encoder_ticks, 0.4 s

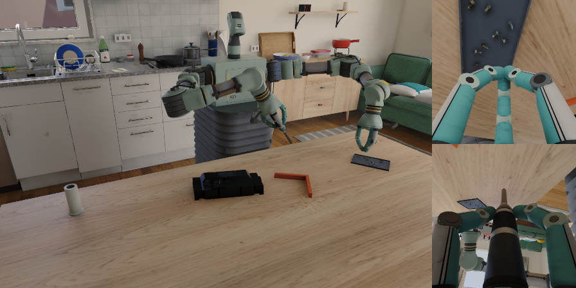R joints 88 34 -73 113 -102 83 71, 441 -4 197, -1 58 -81, -96 23 17, 23, tips 0 -20 145, 19 11 146, -15 9 145. L joints 104 57 -115 87 -96 76 -9, 554 363 66, 14 -19 -97, 96 -20 18, 0, tips 0 7 147, 4 -3 146, -5 -3 146. Torso joints 251. Base. Camera 1375 -708 625, -83 38 -41, 42 91 -1
3054,2440,1215,3336,886,2994,2861,23,0,-20,145,19,11,146,-15,9,145,3229,2692,736,3036,952,2909,1951,0,0,7,147,4,-3,146,-5,-3,146,251,0,0,2048

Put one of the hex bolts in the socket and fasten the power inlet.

3050,2441,1213,3338,882,2990,2862,8,0,-1,135,-9,-7,127,8,-5,130,3195,2704,790,3188,996,2862,2533,14,0,-11,136,-15,9,131,15,9,132,256,0,0,2048
